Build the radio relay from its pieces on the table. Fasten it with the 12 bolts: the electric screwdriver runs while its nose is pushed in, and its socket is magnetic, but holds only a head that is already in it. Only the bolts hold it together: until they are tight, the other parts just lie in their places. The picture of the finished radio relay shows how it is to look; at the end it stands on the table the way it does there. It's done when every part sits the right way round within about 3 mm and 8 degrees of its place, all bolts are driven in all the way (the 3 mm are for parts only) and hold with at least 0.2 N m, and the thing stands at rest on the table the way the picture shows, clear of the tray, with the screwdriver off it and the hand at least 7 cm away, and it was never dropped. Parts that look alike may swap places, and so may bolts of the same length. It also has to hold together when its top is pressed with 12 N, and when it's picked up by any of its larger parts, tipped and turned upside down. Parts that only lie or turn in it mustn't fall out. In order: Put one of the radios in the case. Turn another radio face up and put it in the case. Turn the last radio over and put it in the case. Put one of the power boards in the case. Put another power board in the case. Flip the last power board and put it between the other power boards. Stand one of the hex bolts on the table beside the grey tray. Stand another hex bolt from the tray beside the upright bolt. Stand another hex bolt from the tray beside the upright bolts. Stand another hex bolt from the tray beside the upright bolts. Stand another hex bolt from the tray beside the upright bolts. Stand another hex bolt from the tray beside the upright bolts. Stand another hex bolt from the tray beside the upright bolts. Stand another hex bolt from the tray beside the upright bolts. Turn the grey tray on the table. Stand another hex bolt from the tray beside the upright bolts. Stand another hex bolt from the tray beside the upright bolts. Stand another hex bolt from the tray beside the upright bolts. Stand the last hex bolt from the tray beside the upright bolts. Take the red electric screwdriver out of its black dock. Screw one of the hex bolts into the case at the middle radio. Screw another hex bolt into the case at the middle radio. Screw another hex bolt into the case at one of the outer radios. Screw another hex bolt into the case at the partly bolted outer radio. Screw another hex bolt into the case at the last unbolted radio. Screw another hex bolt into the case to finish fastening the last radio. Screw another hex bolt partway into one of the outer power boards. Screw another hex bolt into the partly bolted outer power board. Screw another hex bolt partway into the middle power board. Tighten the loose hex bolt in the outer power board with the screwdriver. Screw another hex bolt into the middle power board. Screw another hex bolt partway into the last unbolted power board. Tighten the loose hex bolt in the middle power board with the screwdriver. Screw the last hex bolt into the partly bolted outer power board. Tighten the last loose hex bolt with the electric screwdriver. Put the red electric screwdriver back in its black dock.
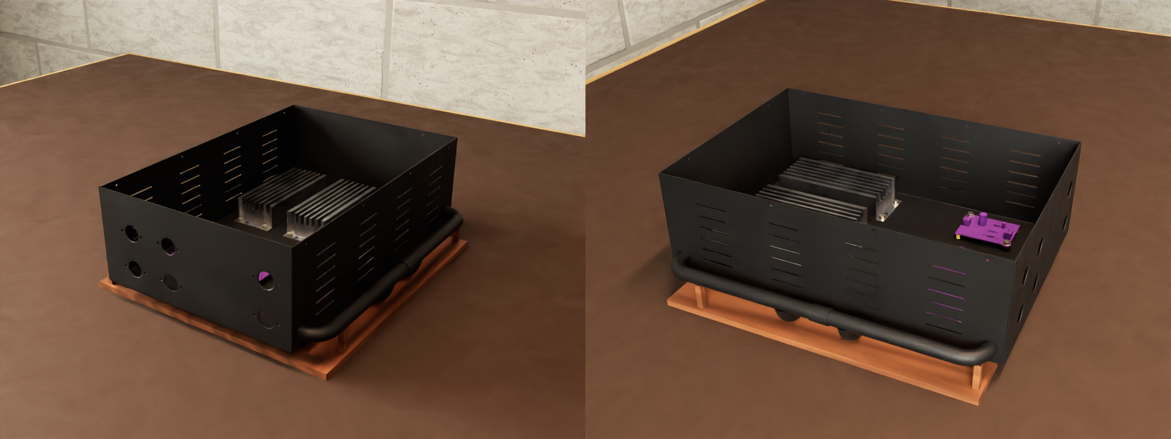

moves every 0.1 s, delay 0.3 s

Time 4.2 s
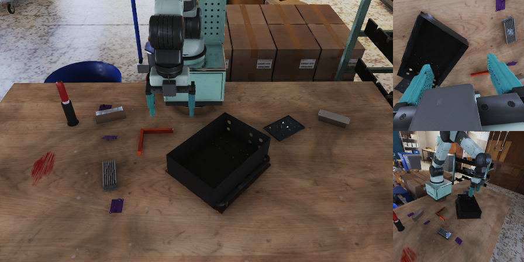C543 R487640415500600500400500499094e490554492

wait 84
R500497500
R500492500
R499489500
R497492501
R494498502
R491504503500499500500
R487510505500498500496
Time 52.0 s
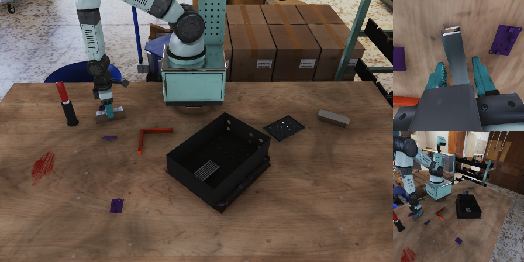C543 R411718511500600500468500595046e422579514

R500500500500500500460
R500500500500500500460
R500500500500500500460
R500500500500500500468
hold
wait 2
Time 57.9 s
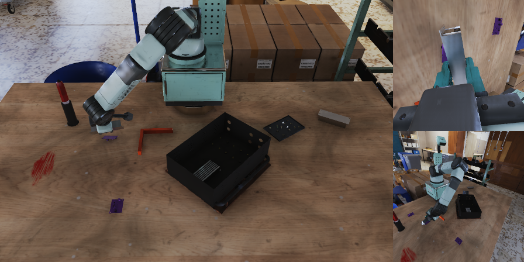C543 R417705472482579559478439576026e484600455

R505519476511500503500
R504516483509500502500
R502514488506500502500
R501509494503500501500
hold
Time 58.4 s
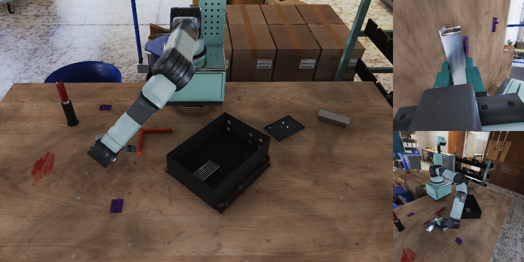C543 R420715458478561576483421559026e486627450

R500501500
hold
hold
hold
hold
R500500500
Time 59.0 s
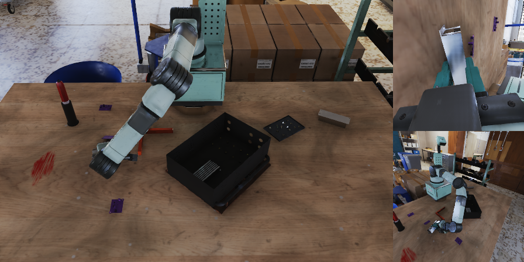C543 R420718455477558579484418555026e484635450

R500501500
R500502500
R500502499
hold
R500502500
R500499500
hold
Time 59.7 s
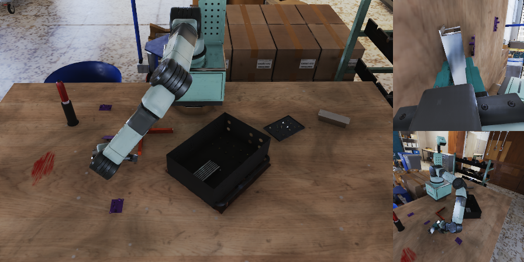C543 R420719455477557579484418555026e484635450

hold
hold
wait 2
R500500500500500500520
hold
hold
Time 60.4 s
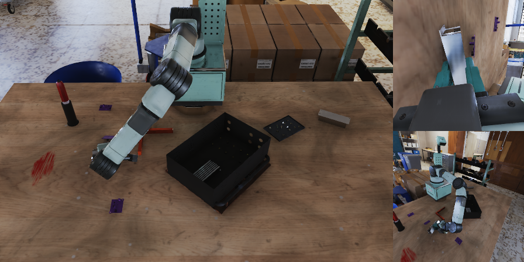C543 R420719455477558578484418555026e484635450

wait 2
R500500499
R501500498
R501499497
R502499497
R502500496
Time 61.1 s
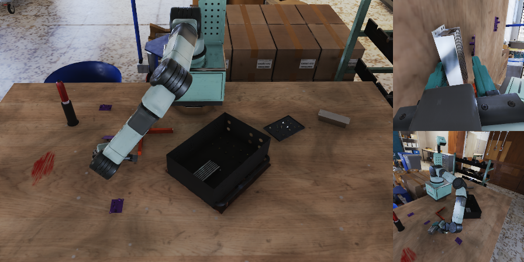C543 R420719455477558578484418555046e484635450

R502500495
R501500495
R501500495
R501501495
R502501495
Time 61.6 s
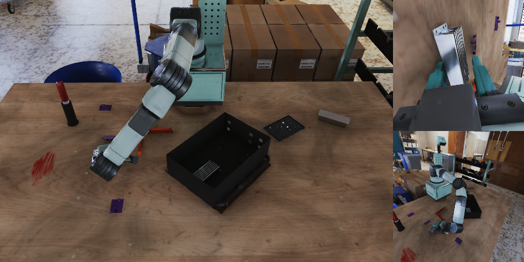C543 R421719453477558578484418555046e484636450

R502500495
R502500494
hold
R500500498
hold
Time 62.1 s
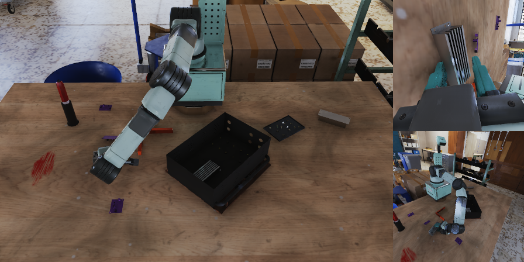C543 R422719451477558579484418555046e483637450

hold
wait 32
R500498500
R500489498
R500480496
R501478496499500500500
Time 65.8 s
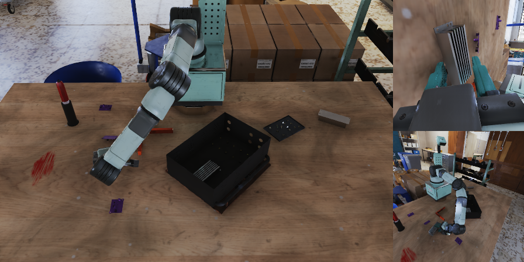C543 R422719449477558578484418555046e483638450

R502482498497500499505
R502489500495500499500
R502495501494500498500
R502498502491500497500
R502498504488500497500
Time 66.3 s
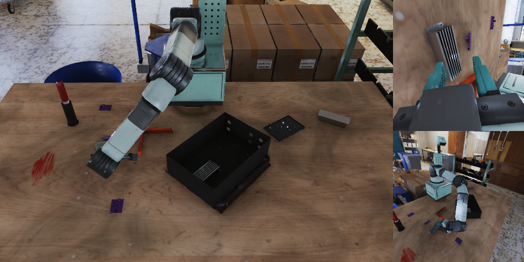C543 R423710448478560577484420558051e485630450

R503497505486500496500
R503497506485500496500
R504496506483500495505
R504496506481500495500
R504496507481500494500
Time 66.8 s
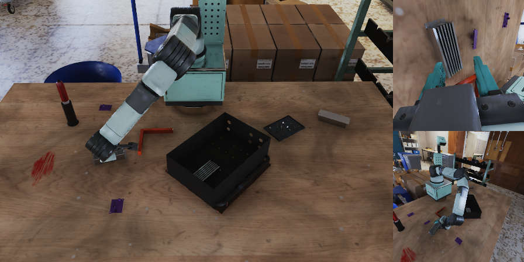C543 R424709450481575564480433572051e487617450

R504496507481500494503
R504496506482500494500
R503496506481501494500
R503497506482500495500
R502497506483500495503
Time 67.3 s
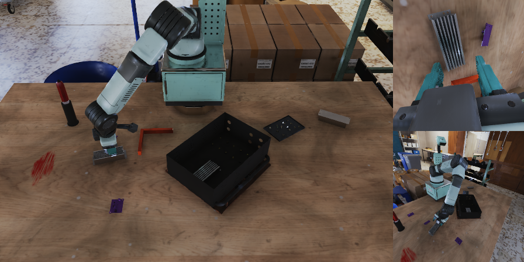C543 R426707453489593536474462589058e483596457

R503497505486500496500
R501497504488501497500
R502498502491500497500
R501498502494500498500
R501499501496500499500
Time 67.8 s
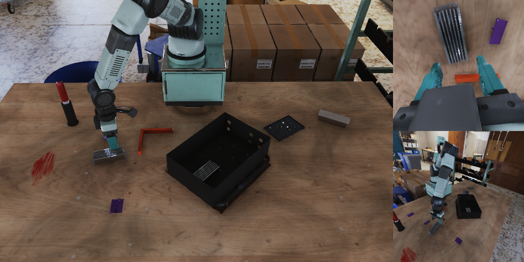C543 R427706456497599511473489596061e470579469

R500500501498500499504
R500500500
hold
R500500500501500500497
hold
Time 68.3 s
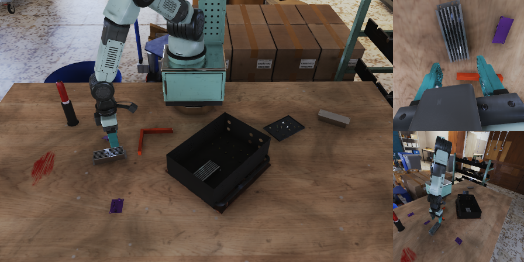C543 R428705457500600500473500596065e462575476

R500500500500500500500
hold
hold
hold
hold
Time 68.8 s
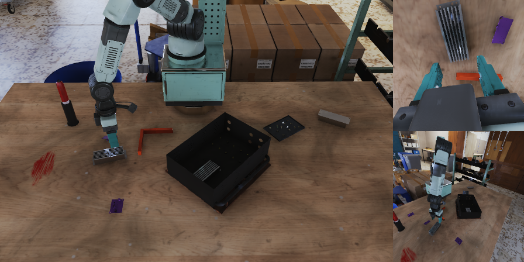C543 R428705457500600500473500596062e462575475

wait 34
R495506498
R489513496500499500500
R485520495
R485524494
R488526496
R492526498500499501500
R495523500
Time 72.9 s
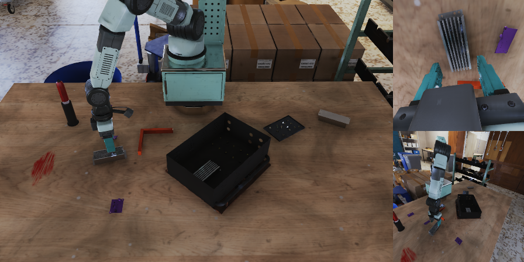C543 R424710456500600500472500596062e458579473

R499517499
R500510500
R500504500
hold
hold
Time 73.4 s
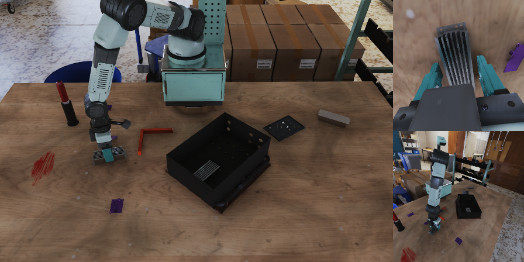C543 R420722454499600501471499596062e452589470

hold
R500500500500500500460
R500500500500500500460
R500500500500500500460
R500500500500500500460
R500500500500500500460
R500500500500500500490
R500500500500500500490
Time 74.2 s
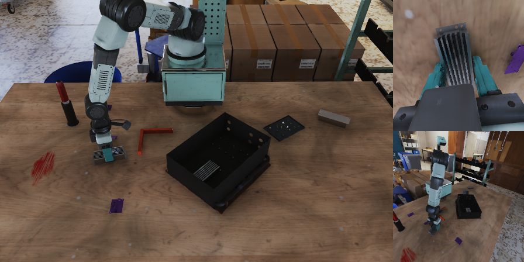C543 R420723454499600500471499596046e452590470

R500500500500500500490
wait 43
R500498500
R501489500500499499500e507492501
R502480499500497500500
R505478496500494500500
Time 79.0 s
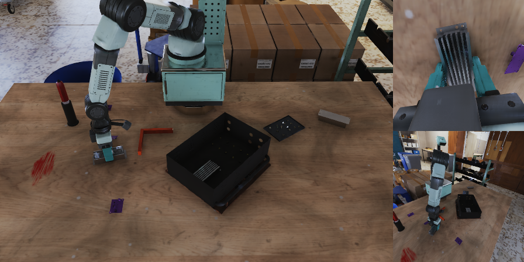C543 R420723455499600500471499596046e452590470

R508481494500491500500
R510482491500487500500
R512482489500485500500
R515481487501482500500
R515481487501481500500
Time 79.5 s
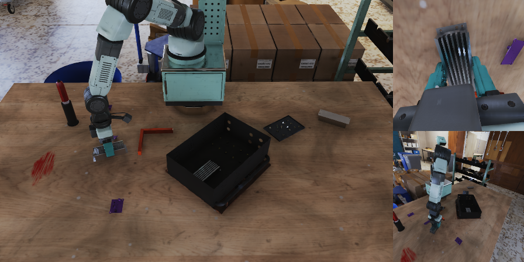C543 R423714453500600500462500592045e456584471

R516480486500479500500
R517481487500480500500
R518481487500480500500
R517481488500480500500
R517480487500479500500
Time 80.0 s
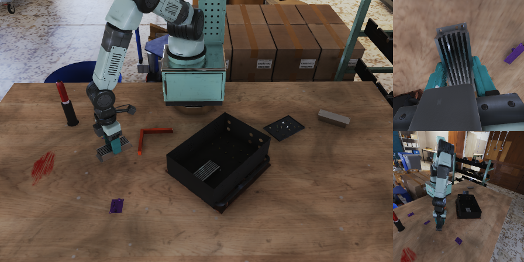C543 R430705446499600501434499575045e464578472

R516481487500480501500
R516481487500480501500
R516481487500480500500
R516481487500480500500
R516482487500480500500
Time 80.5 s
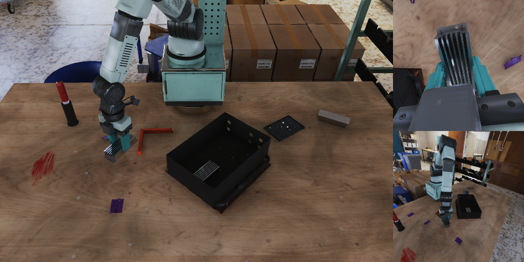C543 R439695440498600501412498547045e471571475

R516484488500480500500
R516487490500480500500
R517489490500480501500
R518492490500480501500
R519494491500480500500
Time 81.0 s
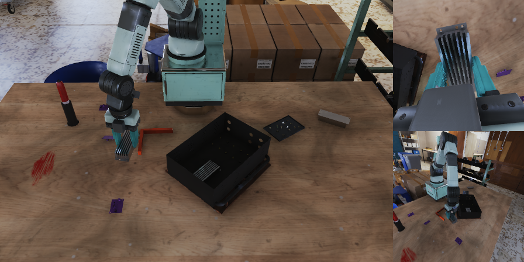C543 R447687433498600500401498512045e475567478

R519496492500480500500
R520498492500479500500
R520499492500480500500
R521499492500480500500
R521499492499480501500
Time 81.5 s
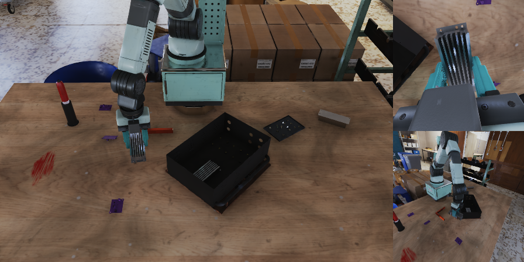C543 R456684429497600500403497477045e478565480

R521499492499480500500
R521499493500480500500
R520499492500480500500
R520499492500480500500
R519499491500480500500
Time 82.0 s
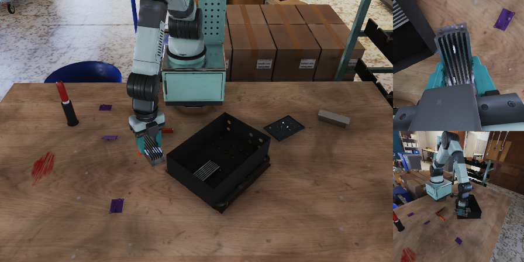C543 R467684425498600498417497444045e481565479

R520499492499480500500
R520499493499480500500
R521500494499480500500
R521500494500480500500
R521500495500480500500
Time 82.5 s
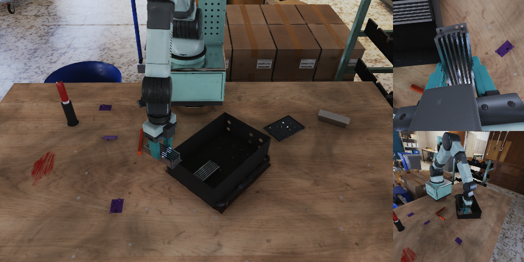C543 R477684421498600497443496418045e482565478

R521500497500480500500
R522500498499480500500
R522500498499480500500
R522500499499480500500
R523500499500479500500
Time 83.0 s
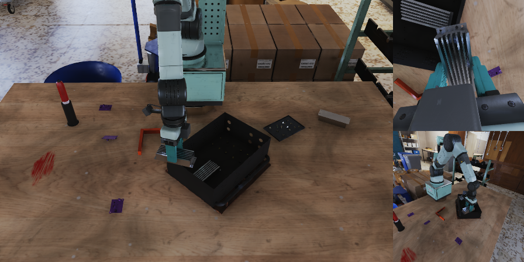C543 R488684418499600496475496403045e484566477

R524500499500479500500
R523501498500480500500
R522501498499481500500
R522501499499480500500e507503497
R522500499500479500500
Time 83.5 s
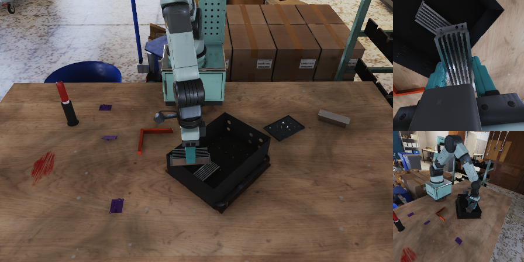C543 R500685417501600495512495401045e486567476

R522500500500480500500
R521500500500481499500
R521501500499481499500
R519502499499482500500
R518503499500484500500
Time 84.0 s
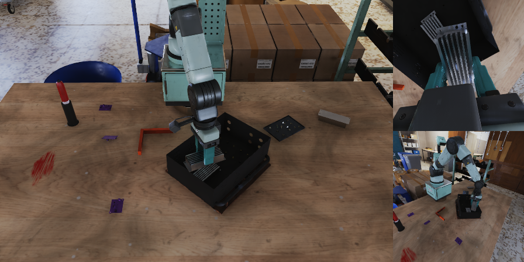C543 R511685417502600495546495411045e488569474

R515503499500486500500
R512503499500490499500
R509504500500492500500
R505507500500495500500
R503508499
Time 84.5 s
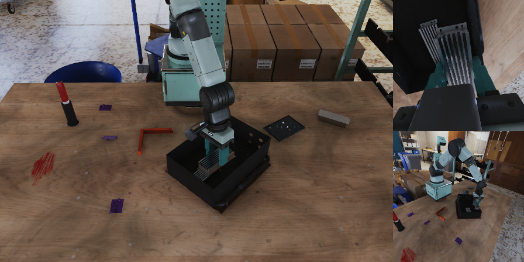C543 R520687416504600496569494428045e490572471

R501506499
hold
hold
hold
hold
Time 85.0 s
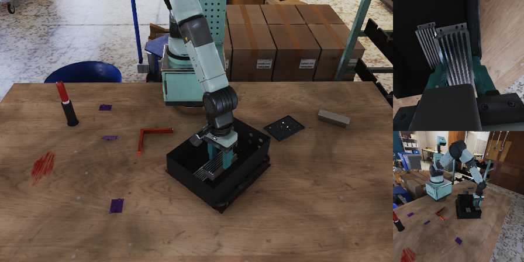C543 R522690416505600496573494432046e490574469

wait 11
R499506501
R498517502
R499529502
R501536500
R501537499
R500534499
R499528499
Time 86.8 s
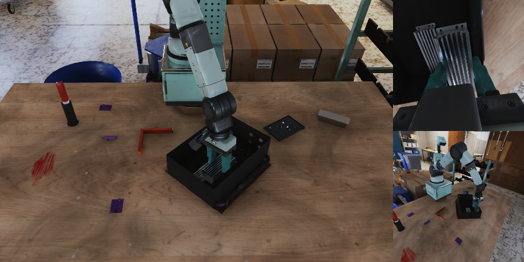C543 R521697417505600496573494432045e491578467

R499522500
R500513500
R500505500
hold
hold
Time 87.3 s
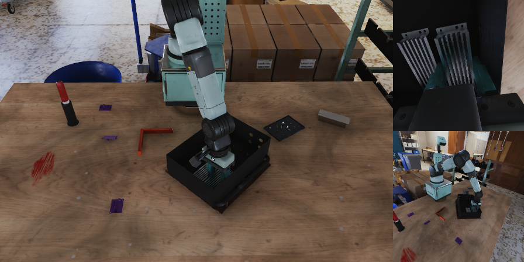C543 R521713416505600496573494432045e494589460

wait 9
R501500500
R502502499
R503503498
hold
hold
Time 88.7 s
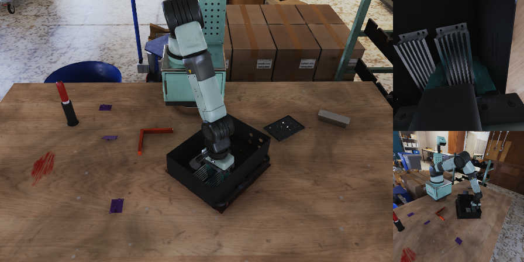C543 R522715416505600496573494432046e494590459

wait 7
R500500500
hold
R500501500
hold
R500501500
hold
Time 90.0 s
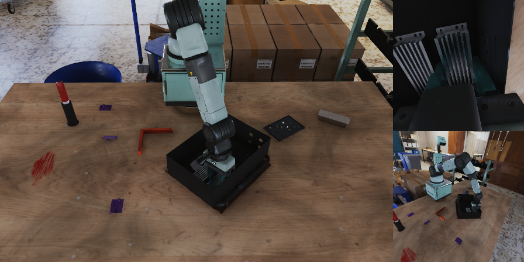C543 R522716416505600496573494432046e495591459

R500500500
R500500500
R500501500
hold
R500501500
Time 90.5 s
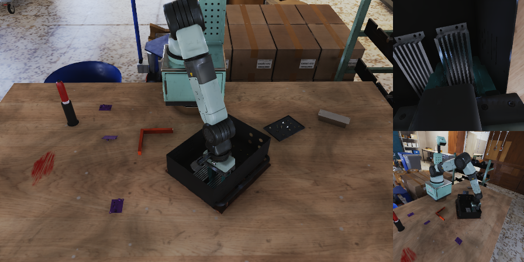C543 R522717416505600496573494432046e495592458

hold
R500500500
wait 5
Re494502499
hold
R500501500499500500514
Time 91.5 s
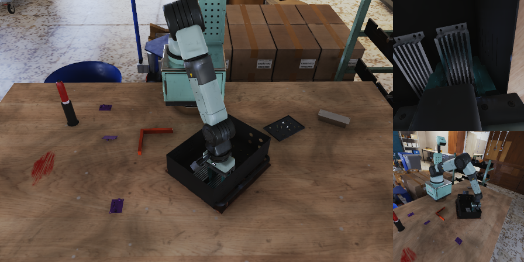C543 R522717416505600496573494432046e495592458

R500501500499499500504
hold
hold
R502500498500500500500
hold
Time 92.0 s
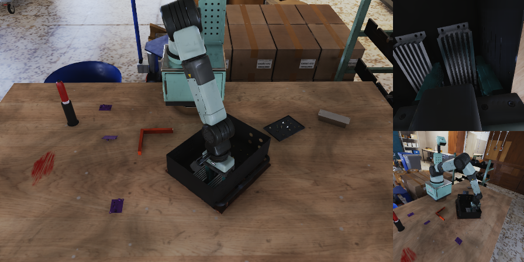C543 R522717416505600496573494432058e493592458

hold
hold
hold
hold
hold
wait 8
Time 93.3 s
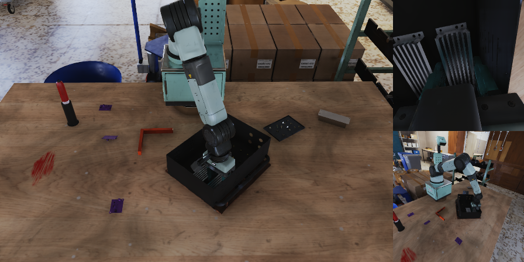C543 R522717416505600496573494432049e493593458

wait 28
R500499500
R500491501
R499480501
R498468501
R498461502
R498459502
R499463502
R499470502
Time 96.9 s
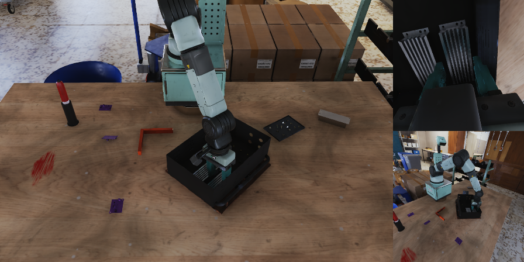C543 R522708416505600496574494433049e492587461

R500477502500500500504
R502485502500501500500
R507490502500502500500
R514493504500503500500
R520496505501505500500
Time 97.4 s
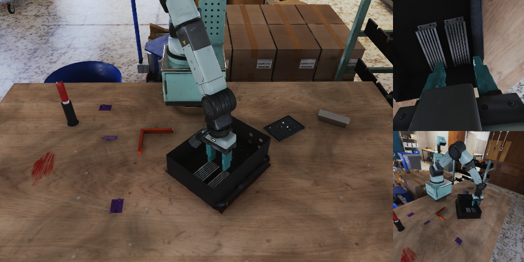C543 R521692417505600495573494432054e488576468

R528497507501507500500
R535498509500509500503
R544497512500511501500
R549497513501513501500
R554497513501513500500
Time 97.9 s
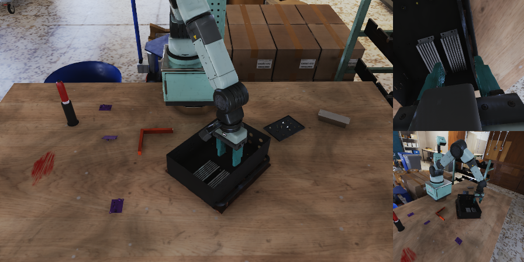C543 R531689420504600496567494426057e493574470

R554498513500514500504
R555498515500514500500
R554497517501514500500
R554498522501514500500
R552499525501514500500
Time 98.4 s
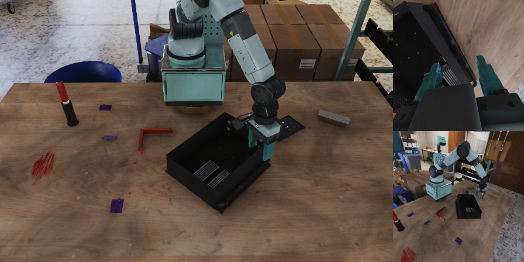C543 R557688426502600496549495413061e512574472

R548501529500514500500
R549501533500514500504
R546501534501513500500
R546501534501513500500
R547500534501513500500
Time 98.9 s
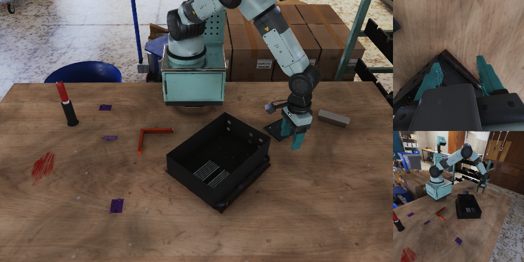C543 R583688439501600496525496403061e531577478

R546500535501513500497
R543502537501513500500
R540505540500513500500
R538509543500513500500
R534511542500513500500
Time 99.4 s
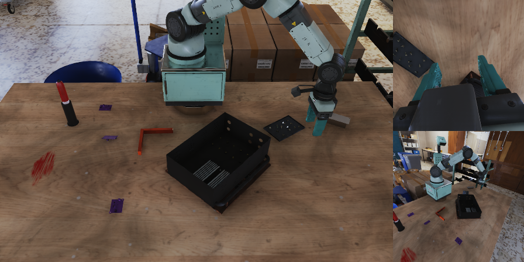C543 R607688456500600498502498400061e547580488

R533514545501512499500
R530516546501512499500
R527517546501512500500
R527517548501512500500
R526517545500512500500
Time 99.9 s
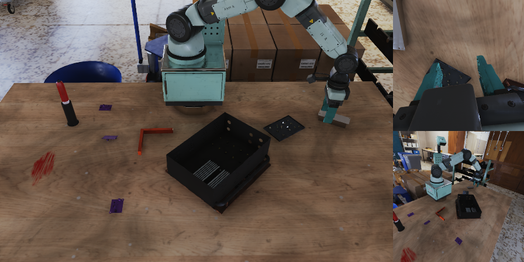C543 R625693478500600498480498402062e561586500

R526515541500511499500
R524513538501509499500
R520511532501508500500
R516509526500507500500
R512508520500505499500
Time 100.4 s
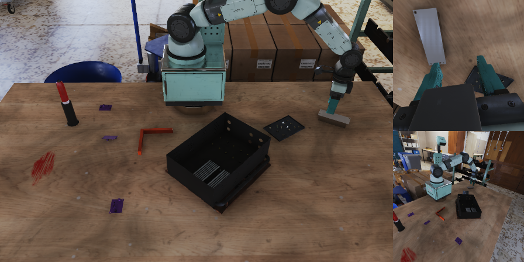C543 R639702501500600499459499409062e572595514

R507505513500503499500
R502502505
hold
R500500500
hold
